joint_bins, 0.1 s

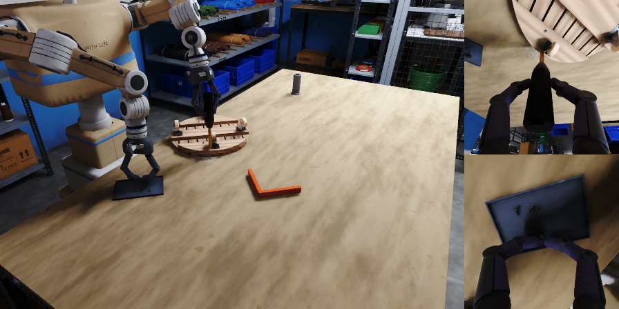R joints 97 4 -125 78 -64 4 -41, 443 -183 9, 8 -16 -98, -90 -43 0, 7, tips 0 -12 130, 0 12 131. L joints 108 -1 -108 61 -69 12 52, 533 70 172, 26 -10 -96, 23 97 -4, 26, tips 0 20 144, 0 -22 145. Torso joints 452. Base. Camera 1130 -748 606, -45 73 -51, 85 52 0

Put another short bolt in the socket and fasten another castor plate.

126 127 127 126 129 128 127 15 128 128 128 128 128 128 128 128 128 128 128 128 128 22 128 128 128 128 128 128 128 128 128 128
